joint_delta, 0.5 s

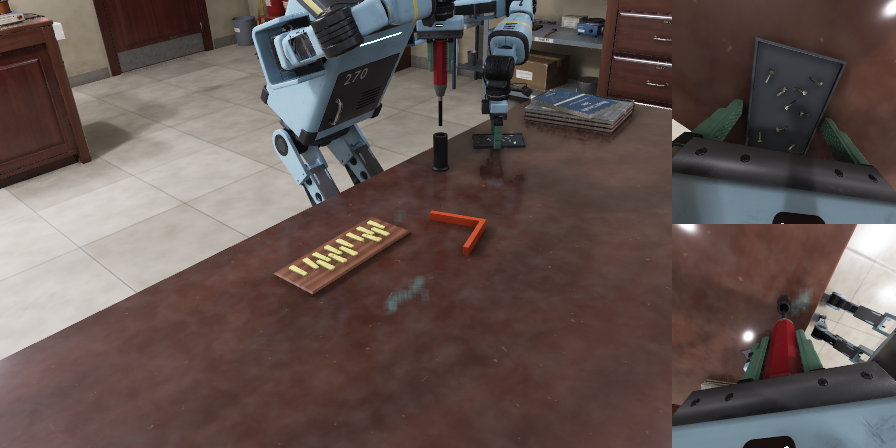R joints 138 23 -81 104 -70 101 -38, 431 -58 286, 0 0 -100, -85 -53 0, 34. L joints 130 41 -121 116 -95 65 112, 444 190 13, 0 -1 -100, 61 -79 0, 110. Torso joints 356. Base. Camera 1434 -1333 731, -66 58 -48, 69 72 -8

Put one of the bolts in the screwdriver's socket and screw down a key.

R501500501499501501500467 L526511518515529526494500 B500500500
